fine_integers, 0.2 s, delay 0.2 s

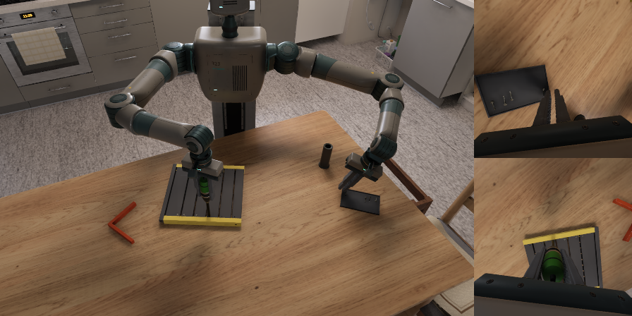R 663 -60 159, 0 0 -100, -34 -94 0, 37. L 513 467 33, -10 -33 -94, -25 -90 35, 10. Base. Camera 1431 92 1114, -70 -4 -71, -4 100 -2
66346,-6041,15913,-30920,5455,10,3664,51312,46749,3262,27663,-3779,-746,1008,0,0,0

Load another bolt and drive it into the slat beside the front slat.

66314,-6069,15336,-30921,5457,64,2668,51354,46762,3237,27659,-3777,-757,1007,2,-2,-4
